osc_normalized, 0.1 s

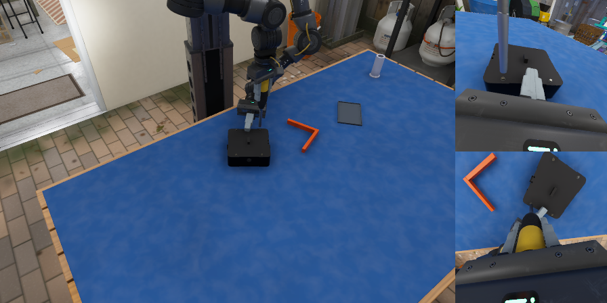R 459 24 212, 0 0 -100, 34 -94 0, 36. L 440 -20 63, 83 -52 -20, -52 -85 1, 0. Base. Camera 1326 -391 873, -68 22 -70, 33 94 -2

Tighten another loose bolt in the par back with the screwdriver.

[0.025, -0.012, 0.025, 0.000, 0.000, 0.000, 1.00, 0.000, 0.000, 0.000, 0.000, 0.000, 0.000, 1.00, 0.000, 0.000, 0.000]
